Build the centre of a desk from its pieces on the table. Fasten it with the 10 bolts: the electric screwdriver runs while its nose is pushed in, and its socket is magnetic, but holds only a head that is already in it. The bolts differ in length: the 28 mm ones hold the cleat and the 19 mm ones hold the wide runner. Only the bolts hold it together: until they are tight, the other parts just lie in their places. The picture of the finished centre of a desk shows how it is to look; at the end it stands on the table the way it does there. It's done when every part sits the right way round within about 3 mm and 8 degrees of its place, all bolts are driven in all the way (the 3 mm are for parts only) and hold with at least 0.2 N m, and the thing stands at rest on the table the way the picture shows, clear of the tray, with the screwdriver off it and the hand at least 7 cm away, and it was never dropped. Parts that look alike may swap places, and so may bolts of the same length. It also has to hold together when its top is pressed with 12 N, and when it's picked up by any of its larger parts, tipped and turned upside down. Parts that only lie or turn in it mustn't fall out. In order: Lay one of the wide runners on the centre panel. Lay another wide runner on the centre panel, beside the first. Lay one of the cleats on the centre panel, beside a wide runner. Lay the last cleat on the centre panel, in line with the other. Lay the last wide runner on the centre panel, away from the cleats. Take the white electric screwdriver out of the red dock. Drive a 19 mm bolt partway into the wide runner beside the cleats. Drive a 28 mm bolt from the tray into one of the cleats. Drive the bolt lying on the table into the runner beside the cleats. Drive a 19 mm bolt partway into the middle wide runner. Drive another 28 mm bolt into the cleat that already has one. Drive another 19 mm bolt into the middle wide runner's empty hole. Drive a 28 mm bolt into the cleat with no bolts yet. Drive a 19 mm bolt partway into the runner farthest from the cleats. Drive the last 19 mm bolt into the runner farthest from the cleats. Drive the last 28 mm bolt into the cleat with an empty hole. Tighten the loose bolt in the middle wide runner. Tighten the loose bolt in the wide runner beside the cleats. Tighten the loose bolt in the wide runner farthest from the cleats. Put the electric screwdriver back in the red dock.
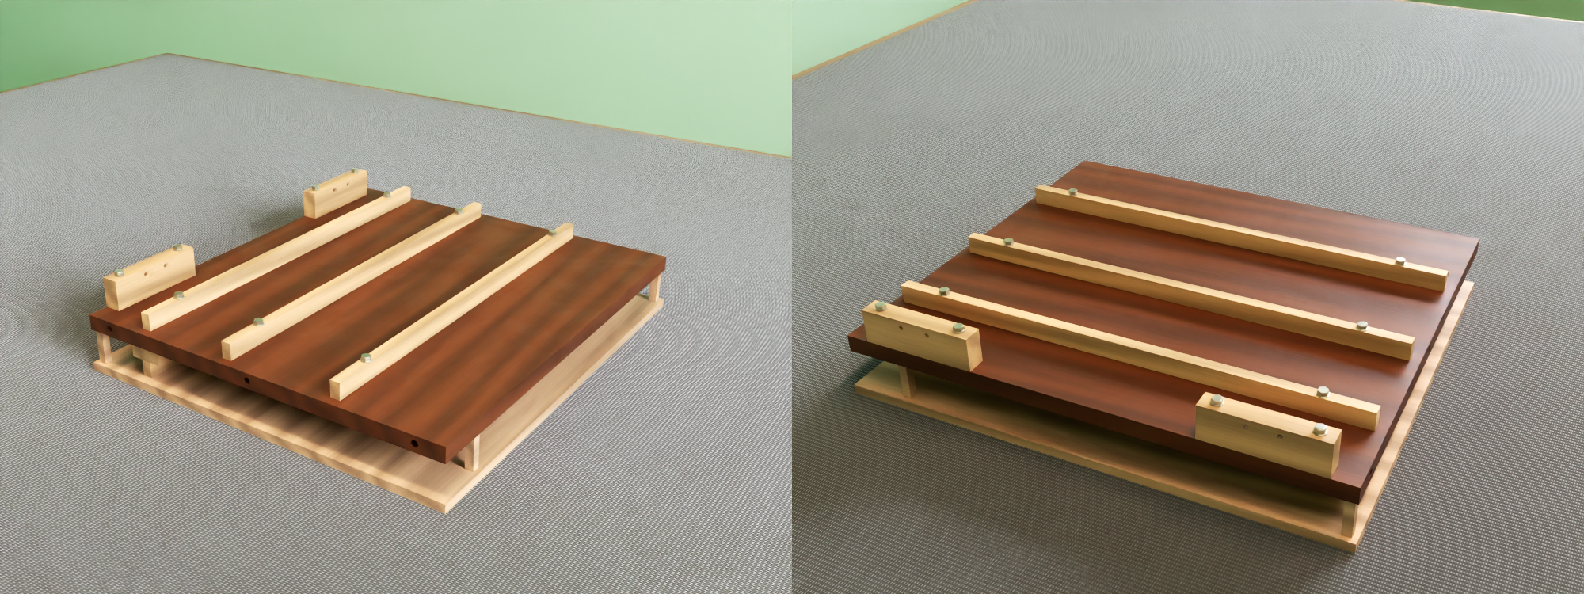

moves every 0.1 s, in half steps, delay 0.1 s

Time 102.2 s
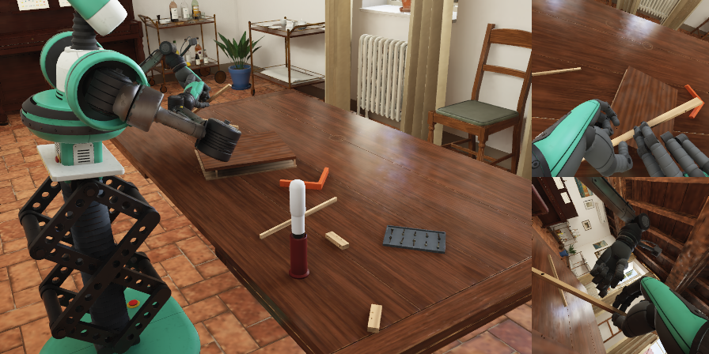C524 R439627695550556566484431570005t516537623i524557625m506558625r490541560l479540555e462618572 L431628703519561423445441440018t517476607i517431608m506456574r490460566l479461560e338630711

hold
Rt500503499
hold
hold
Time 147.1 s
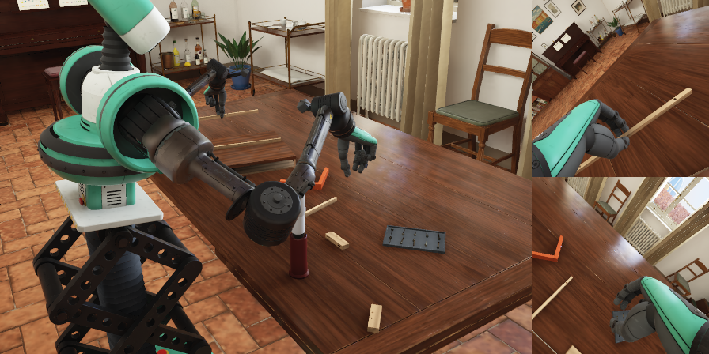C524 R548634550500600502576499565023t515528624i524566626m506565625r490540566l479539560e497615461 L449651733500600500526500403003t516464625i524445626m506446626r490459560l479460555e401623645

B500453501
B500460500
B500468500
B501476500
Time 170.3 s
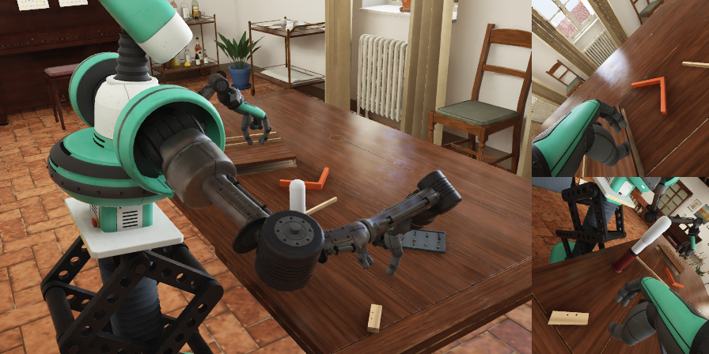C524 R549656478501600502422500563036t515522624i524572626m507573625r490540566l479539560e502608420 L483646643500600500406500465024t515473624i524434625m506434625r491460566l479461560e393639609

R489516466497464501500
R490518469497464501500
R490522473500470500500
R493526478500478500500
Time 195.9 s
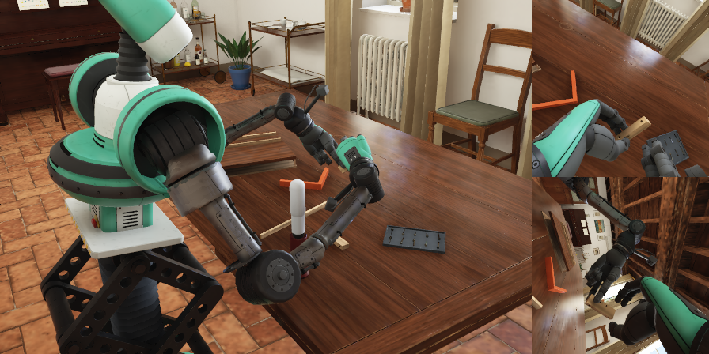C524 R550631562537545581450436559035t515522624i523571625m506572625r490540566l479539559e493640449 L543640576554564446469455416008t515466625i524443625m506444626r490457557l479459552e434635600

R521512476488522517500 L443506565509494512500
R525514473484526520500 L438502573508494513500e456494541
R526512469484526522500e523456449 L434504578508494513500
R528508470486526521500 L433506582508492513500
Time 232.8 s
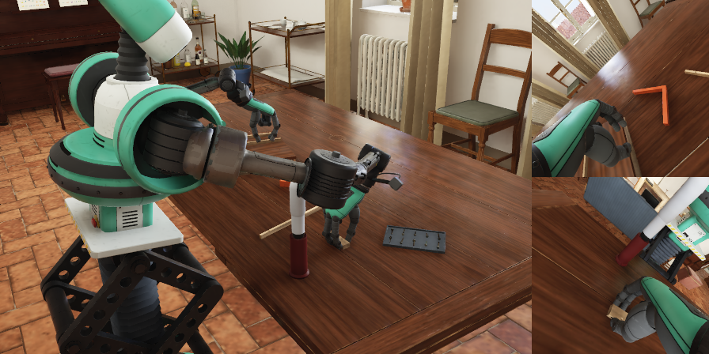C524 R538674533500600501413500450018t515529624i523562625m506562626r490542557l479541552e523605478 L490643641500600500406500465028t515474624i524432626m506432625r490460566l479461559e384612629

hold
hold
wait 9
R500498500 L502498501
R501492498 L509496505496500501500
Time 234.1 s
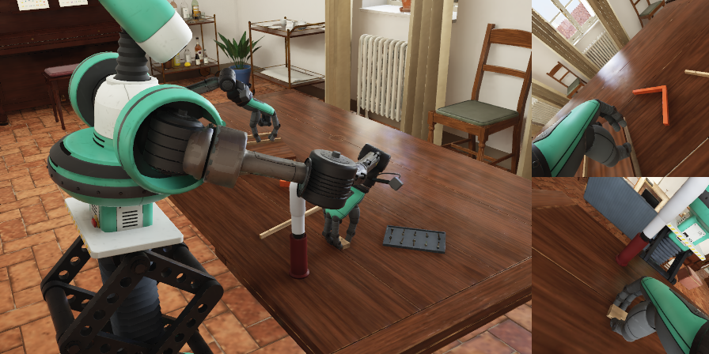C524 R538674533500600501413500450018t514529625i523561625m506562626r490542557l479541552e523605478 L490643641500600500406500465028t515474624i524432626m506432625r490460566l479461559e384612629

R500482500 L519494511492498504500
R498470506501500498500 L534486512487496508500
R495462513502500494500 L548478509481492510500
R488458528506500489500 L557474489478490515500
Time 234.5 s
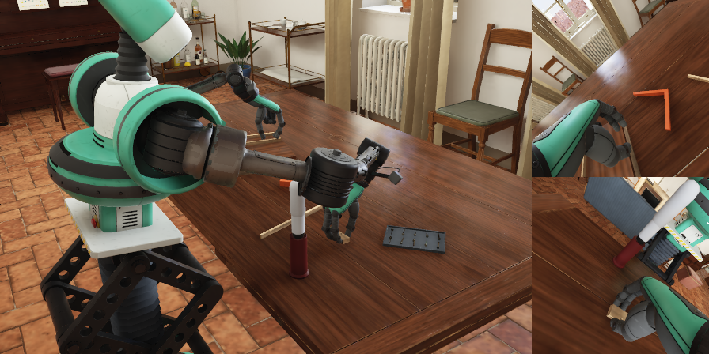C524 R538669534501600501413501450018t514529625i523561625m506562626r490542557l479541552e523604477 L495641643496600493407494463028t515474624i524432626m506432625r490460566l479461559e391614629

R479458541509498482500 L560470464479486522500
R473464558512496477500 L556464439482484527500
R471470570515496471500 L550460426484484528500
R469474576515496469500e501482528 L540470429487486525500
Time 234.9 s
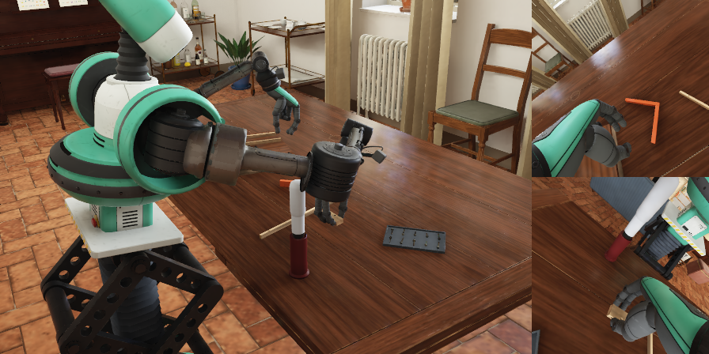C524 R534661544515599508416517449018t514529625i523561625m506562626r490542557l479541552e524601477 L507634633481595476414472456028t515474624i524432626m506432625r490460566l479461559e414614628

R469474576517496470500 L530486439491488520500
R468476578517496470500 L516504455493492513500
R467478580516496467500 L504514470495496507500
R465478581516494467500t501508498 L495516483
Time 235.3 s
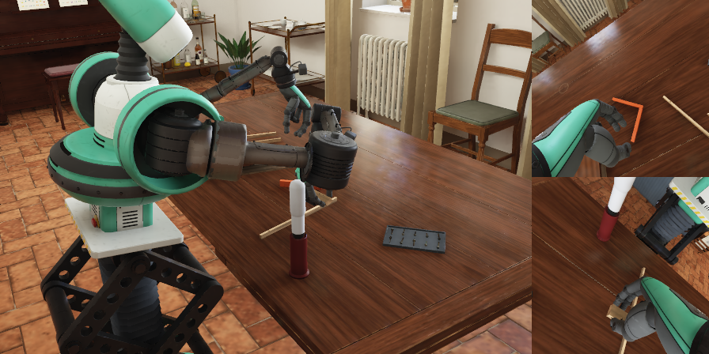C524 R528656561536591520424541451018t514529625i523561625m506562626r490542557l479541552e524598484 L512632622472590468422459452028t515474624i524432626m506432625r490460566l479461559e428612624

R463478580517494470500 L495512490
R464478576517496470500 L497506497500500500500
R469478576516496467500t501507498e482480555
R473478575516496467500
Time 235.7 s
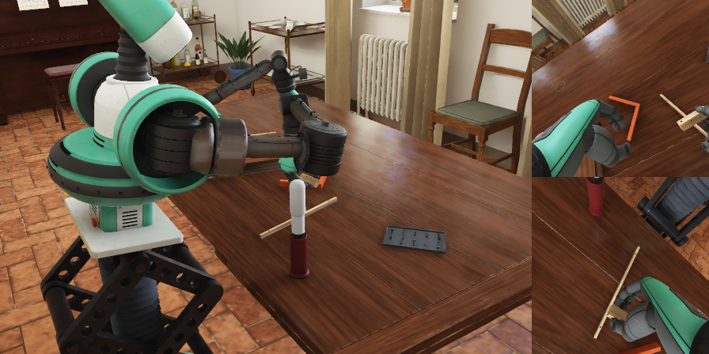C524 R521651578555577531437563454018t514529624i523561625m506562626r490542557l479541552e521596495 L511634620471590467423458452028t515474624i524432626m506432625r490460566l479461559e428613623

R473478575517494470500
R471478577517494470500
R469478576515496469500
R472480566515496471500
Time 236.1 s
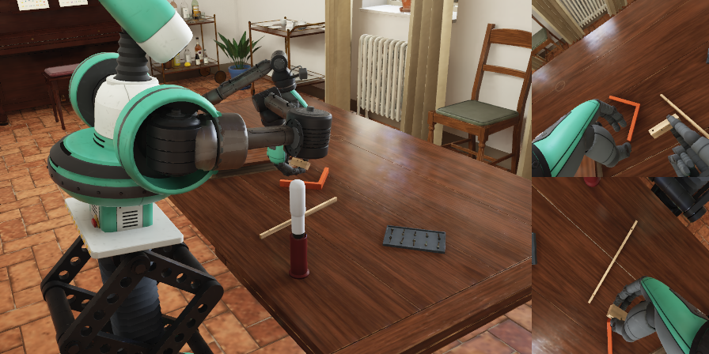C524 R516646595569559541455580461018t515529624i523561625m506562626r490542557l479541552e515592508 L511634620471590468423458452028t515474624i524432626m506432625r490460566l479461559e428613623

R474482556513496475500
R481488540510498483500e475508529
R491492526506498489500 L501500498
R498496512
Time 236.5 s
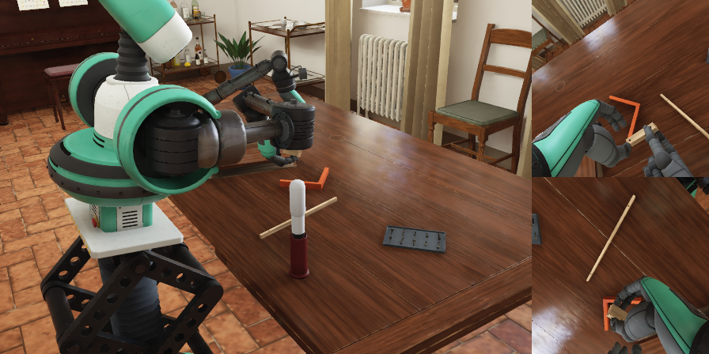C524 R511642606577544547469589467018t515529624i523561625m506562626r490542557l479541552e508591517 L511634620471590467423458452028t515474624i524432626m506432625r490460566l479461559e428613623

hold
hold
R499500497
hold
R500500500501500498500
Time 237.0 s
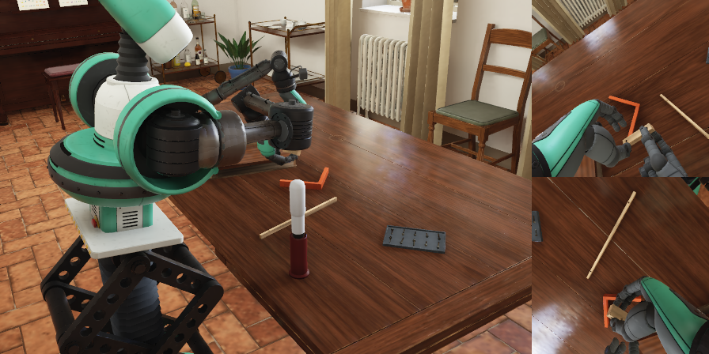C524 R511641607577543547470590467018t515529624i523561625m506562626r490542557l479541552e507592519 L511634620471590467423458452028t515474624i524432626m506432625r490460566l479461559e428613623

hold
hold
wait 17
L498500499t500499500i500501500m500501500
L496506499t500496499i500503499
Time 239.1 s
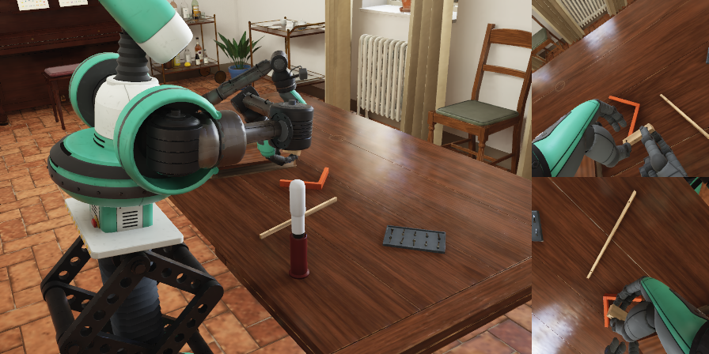C524 R511642607577542547471590468018t515529624i523561625m506562626r490542557l479541552e507592519 L511634620471590467423458452028t515474624i524432626m506432625r490460566l479461559e428613623

L493514495t501494499i500504499m500502499r500500497l500500498
L489522494t501494499m500502499
L486528491r500500497l501500497
L488528492t500497500i500502500m500502500r500500497
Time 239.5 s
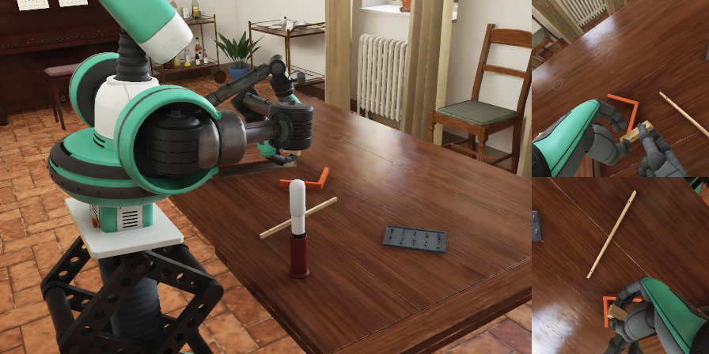C524 R511642607577542547471590468018t515529624i523561625m506562626r490542557l479541552e507592519 L510638619471590468423458452019t516468623i524436625m506434624r490460563l479461557e426615623

L492524493t500498500l501499498
L496514494t499505501i500498501m500499501r500499503l499500503
L497506497l500500504
hold
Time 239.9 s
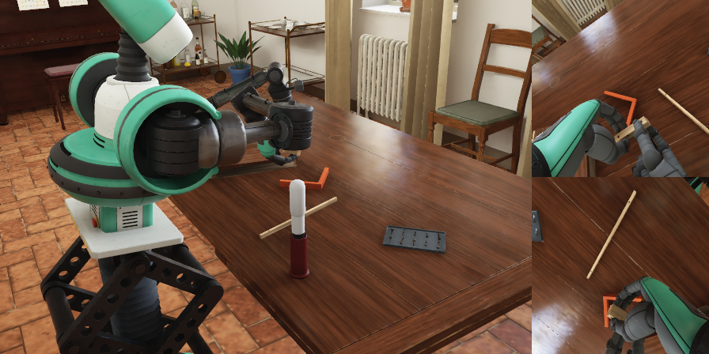C524 R511642607577542547471590468018t515529624i523561625m506562626r490542557l479541552e507592519 L508642617471590467423458452019t515469624i524436625m506435625r490459563l479461557e424618623

Lr500501502l500500501
Lt500498501i500503500m500502501
Lt500495500i500506500m500504500
Lt500495500i500506500m500505500
Lt500494500i500506500m500506500
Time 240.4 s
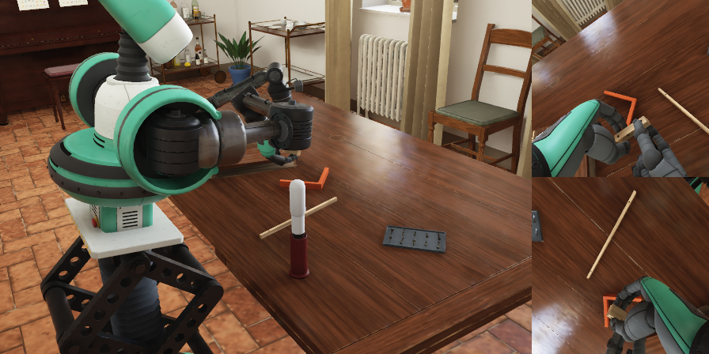C524 R511642607577542547471590468018t515529624i523561625m506562626r490542557l479541552e507592519 L508642618471590467423458452018t515470625i524437626m506436626r490460566l479461559e423618623

Ri499496499 Li500506500m500505500
Lt500495500m500505500
Lt500500499i500501499m500506499
Lt500496498i499504498m500501499
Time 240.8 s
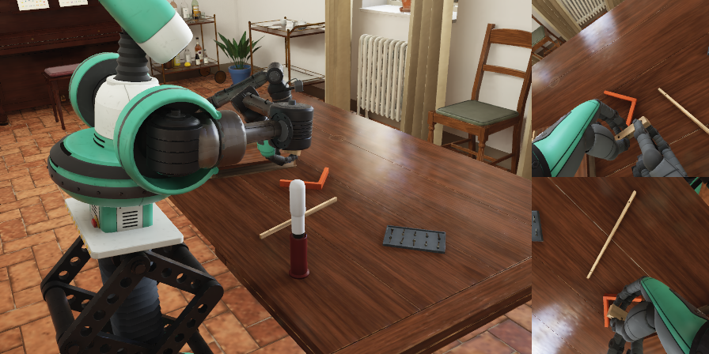C524 R511642607577542547471590468018t515529624i523561626m506562626r490542557l479541552e507592519 L508642618471590467423458452009t515466625i524442627m506442626r490460566l479461559e423618623

Lt501490497i499506498m500502498r500500498l500500499
Lr500500497l500500497
Lr500500497l501500497
Li499506498m500503499r500500497
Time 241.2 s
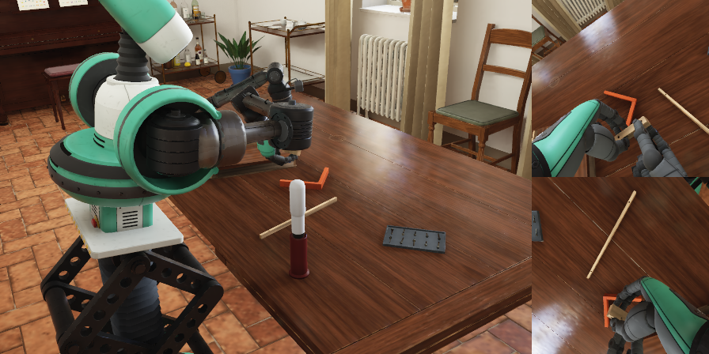C524 R511642607577542547471590468018t515529624i523561626m506562626r490542557l479541552e507592519 L508642618471590467423458452008t515466624i524443626m506442625r490460564l479461558e423618623

Rt501505499i500497499m500497499 Lr500500497l501499498
Rt500501500i500499500m500499500 Lr500500497l500500498
Rt500499500i500501500m500501500 Lr500500497l500500498
Rt500499500i500502500m500502500 Lr500499498l500500498
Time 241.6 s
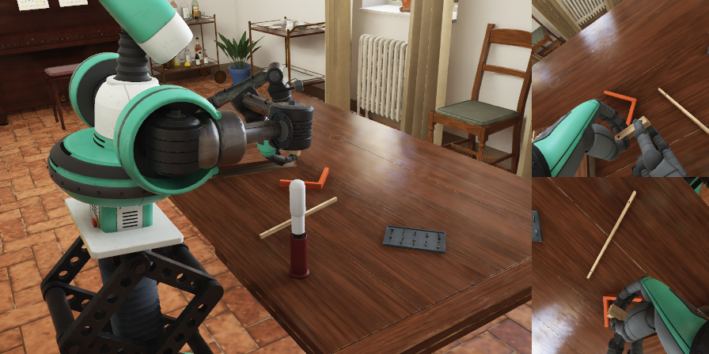C524 R511642607577542547471590468018t515529624i523562626m506562626r490542557l479541552e507592519 L508642618471590467423458452008t515465625i525443626m507442625r490460561l479460555e423618623

Rt500498500i500502500m500502500 Lr500499498
Rt500497500i500503500m500503500 Ll500499499
Rt500494500i500508500m500508500r500500502l500500502 Lr500499499
Ri500508500r500500503l500499504 Lm499504498l500499499
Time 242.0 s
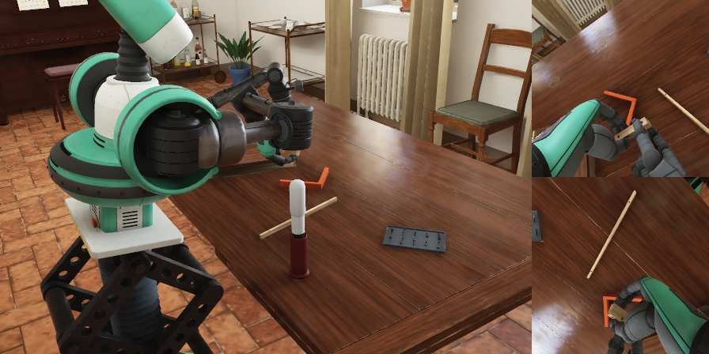C524 R511642607577542547471590468023t514526624i523564626m506565626r490542557l479541552e507592519 L508642617471590467423458452008t515465625i525443626m507442625r490459558l479460553e423618623

Rr500500504 Lr500499499
Rr500500503l500500503
Rr500498504l500500502
Rl500500502
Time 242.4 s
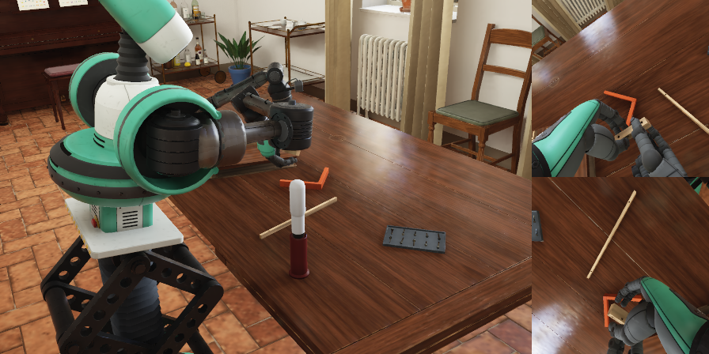C524 R511642607577542547471590468035t514522624i523572626m506572626r490542562l478540557e507592519 L508642617471590467423458452008t515466625i525443626m506442625r490458557l479459552e423618623

R497498497r500499503
R494494494
R486490491l500499501
R479486486
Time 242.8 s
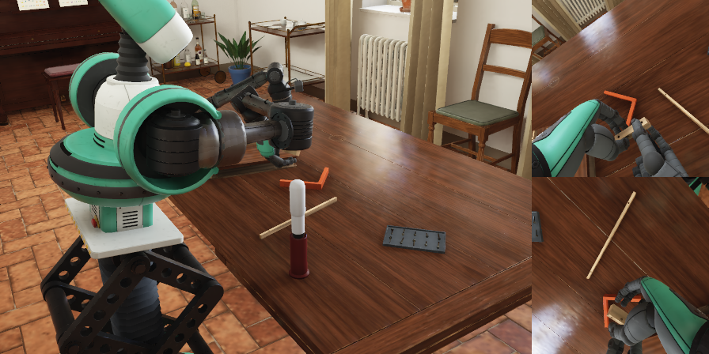C524 R510641607577542547471590468036t514521624i523572626m506572626r490540565l478540558e507592518 L508642618471590467423458452008t515466625i525443626m506442625r490458557l479459552e423618623

R476486485 Lt502491498
R479488486l501500500
R484490490 Lm500503499
Li498506498
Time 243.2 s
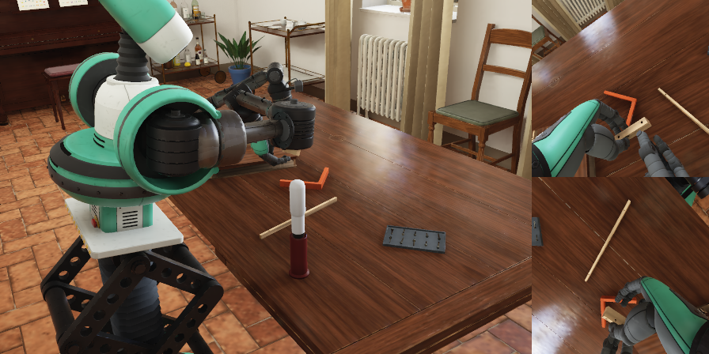C524 R506639604577542548471590468036t514521624i523572626m506572626r490540566l478539559e508591518 L508642617471590467423458452008t515466625i525443626m506443625r490458557l479459552e423618623

hold
hold
hold
hold
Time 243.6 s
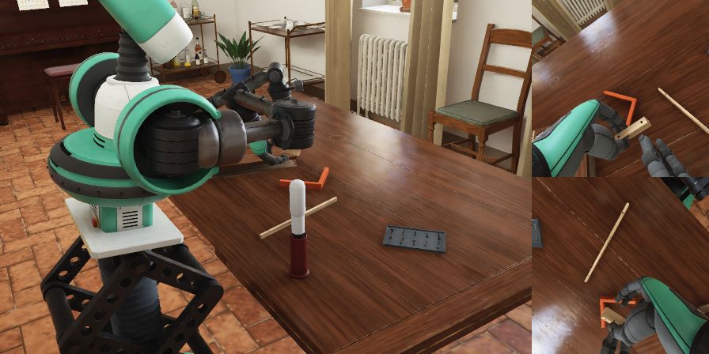C524 R505638603577542547471590468036t514521624i523572626m506572626r490541566l479539559e508591517 L508642618471590467423458452008t515466625i524443626m506442625r490458557l479459552e423618623

hold
Lt501491497
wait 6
Lm500504498
hold
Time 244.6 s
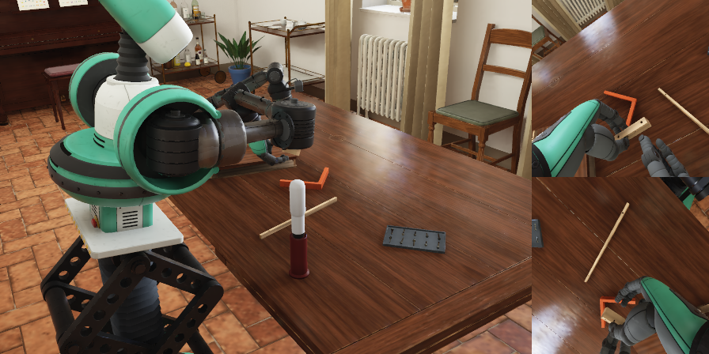C524 R505638603577542547471590468036t514521624i523572626m506572626r490541566l479539559e508591517 L508642618471590467423458452008t515465624i524443626m506442625r490458557l479459552e423618623

hold
hold
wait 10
Lt502491498
hold
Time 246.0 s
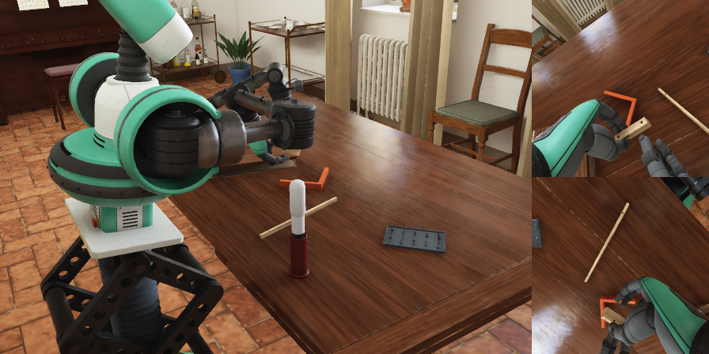C524 R505638603577542547471590468036t514521624i523572626m506572626r490541566l479539559e508591517 L508642618471590467423458452008t515466625i524443626m506443625r490458557l479459552e423618623

hold
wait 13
Lm500503499
hold
Li499505499
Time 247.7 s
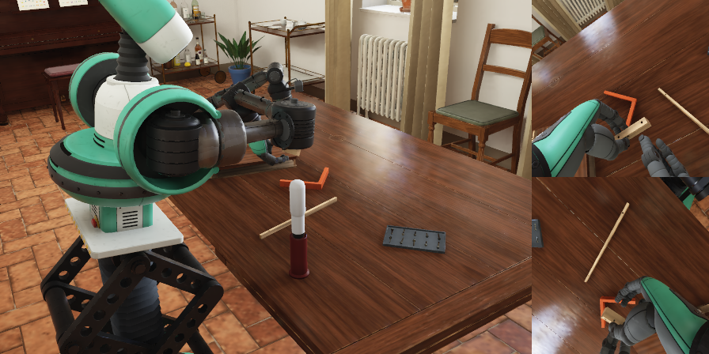C524 R505638603577542547471590468036t514521624i523572626m506572626r490541566l479539559e508591517 L508642618471590467423458452008t515466625i524443626m507443625r490458557l479459552e423618623

hold
Li499506498
hold
hold
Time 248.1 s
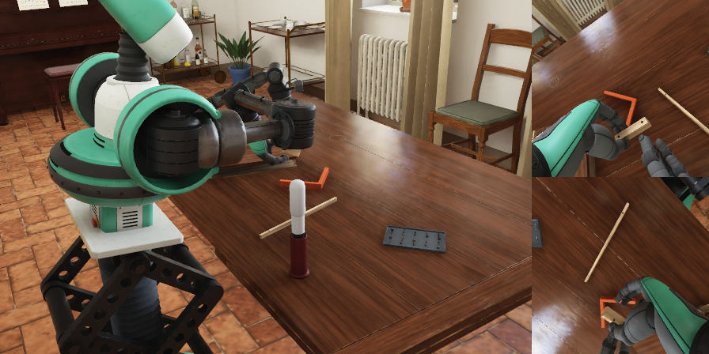C524 R505638603577542547471590468036t514521624i523572626m506572626r490541566l479539559e508591517 L508642618471590467423458452008t515465625i524443626m507442625r490458557l479459552e423618623

L499500502500498500500
R502496494501504503500 L499500510502496501500
R508494490505510504500 L496502522504490499500
R516492485511516506500 L495504538507484498500
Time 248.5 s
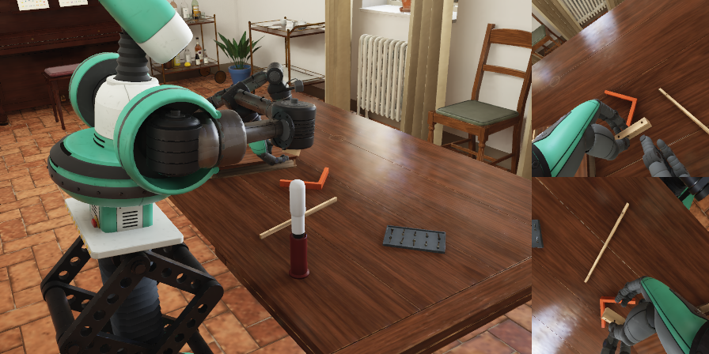C524 R505638603578542547470590468036t514521624i523572626m506572626r490541566l479539559e509591517 L508642618471590467424458451008t515466625i524443626m507442625r490458557l479459552e423618623

R523488478514522507500 L492506552511478500500
R526484473516528510500 L490506564513472498500
R529482472517532510500 L492506571515468499500
R530482470519532511500 L492506576515466499500
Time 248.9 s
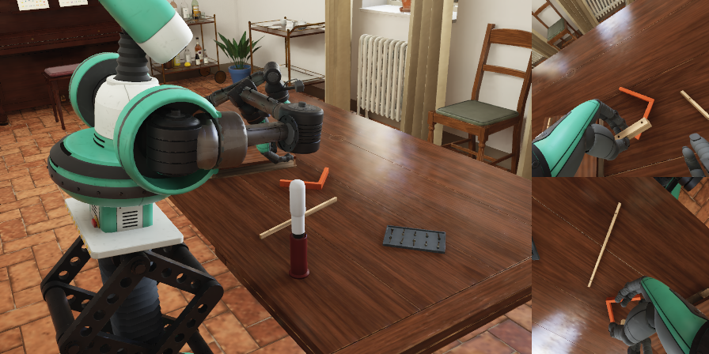C524 R510635598582543538461590482036t514521624i523572626m506572626r490541566l479539559e512592513 L507644629477592470432462437008t515466625i524443626m507442625r490458557l479459552e420617624

R530484470520532509500 L495506573516466497500
R532486469518532509500 L495506573516466497500e493488508
R532484469517532510500 L492506571515466499500
R531484466517532510500 L490506571513466498500i499505498
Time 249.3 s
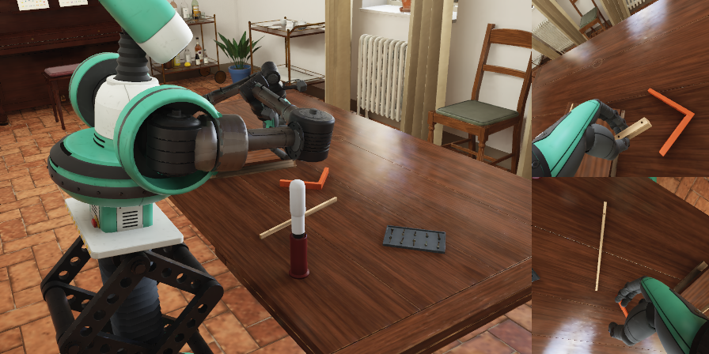C524 R517632592586545525452588505036t514521624i523572626m506572626r490541566l479539559e517593506 L506645645485596475450471419008t515466625i524443626m507442625r490458557l479459552e419615626

R531486466517532510500 L488508568513466498500
R532484469518530509500 L487506566513466498500
R532486469519532511500 L487506566515466501500
R533486467519532511500 L487506566515466501500
